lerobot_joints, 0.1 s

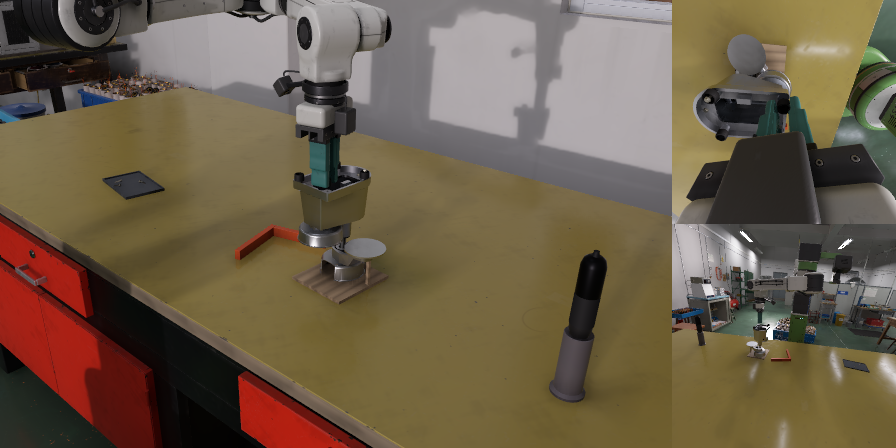R joints -10 92 96 118 -89 -84 -31, 574 -278 980, 0 0 -100, -97 -23 0, 16. Torso joints 430. Base. Camera -126 -928 1346, 68 60 -43, 67 -74 2
{"j1.pos": -9.5, "j2.pos": 92.0, "j3.pos": 95.9, "j4.pos": 117.8, "j5.pos": -89.0, "j6.pos": -83.6, "j7.pos": -31.3, "grip.pos": 17, "t1.pos": 430.4, "forward.pos": 0.0, "left.pos": 0.0, "turn_left.pos": 0.0}

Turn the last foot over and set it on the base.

{"j1.pos": -9.4, "j2.pos": 91.4, "j3.pos": 96.5, "j4.pos": 117.4, "j5.pos": -88.2, "j6.pos": -83.4, "j7.pos": -31.2, "grip.pos": 11, "t1.pos": 430.4, "forward.pos": 0.0, "left.pos": 0.2, "turn_left.pos": 0.0}
